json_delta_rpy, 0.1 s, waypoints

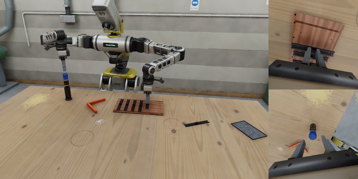R 422 -205 228, 0 0 -100, -80 -60 0, 56. L 393 352 51, 0 0 -100, 99 14 0, 17. Base. Camera 1497 563 623, -88 -24 -40, -26 96 1

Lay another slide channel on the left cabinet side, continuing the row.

{"right": {"position": {"x": -0.1, "y": -0.1, "z": -0.3}, "rotation": {"roll": -0.1, "pitch": 0.2, "yaw": -0.3}}, "left": {"position": {"x": -1.5, "y": -0.4, "z": -14.5}, "rotation": {"roll": -0.4, "pitch": -0.2, "yaw": -0.5}, "grip": 0.00}, "base": {"forward": 0.0, "left": 0.1, "turn_left": 0.0}}
